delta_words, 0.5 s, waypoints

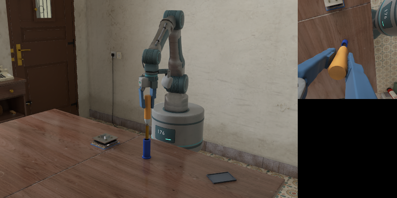R 15 464 1552, -1 100 1, 92 0 39, 32. Base. Camera 1505, 0 27 96, 100 -1 0

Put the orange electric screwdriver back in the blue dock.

R left 2 down 16 near 3 tipaway 0 close 32 B500500499
